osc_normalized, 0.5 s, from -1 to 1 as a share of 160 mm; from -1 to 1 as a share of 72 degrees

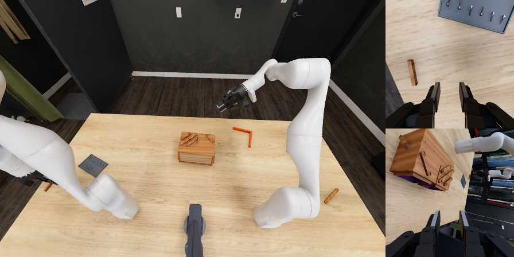R 533 -124 1036, -38 78 -50, -19 46 87, 31. L 138 706 864, 0 -1 -100, -18 -98 1, 31. Camera -83 4 1581, 64 4 -77, 6 -100 0

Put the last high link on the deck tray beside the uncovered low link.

[0.000, 0.000, 0.000, 0.000, 0.000, 0.000, 0.28, -0.224, 0.115, -0.040, 0.000, -0.001, 0.010, 0.28]
